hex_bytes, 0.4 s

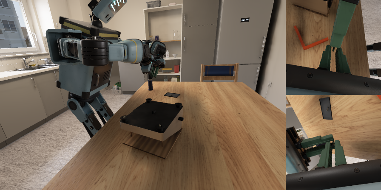R 50 194 941, 28 75 59, -33 66 -68, 8. L 60 209 964, -29 74 -60, -90 0 43, 12. Base. Camera 419, -2 34 94, 100 7 0

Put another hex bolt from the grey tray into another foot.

800800800800800800FF17DF7F87447FC7E67D6E45800800800
